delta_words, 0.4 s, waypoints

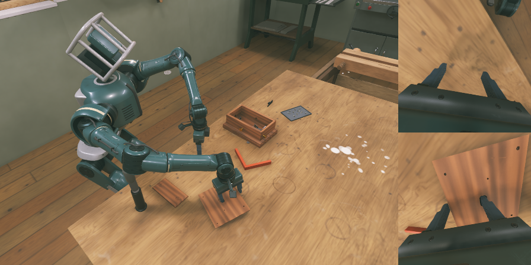R 90 872 631, 16 98 7, -90 17 -40, 73. L -31 863 916, 0 100 0, 14 0 99, 82. Base. Camera 905, -3 65 76, 100 5 0

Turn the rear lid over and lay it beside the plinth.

R left 1 close 43 L down 1 tipaway 0 B500500500
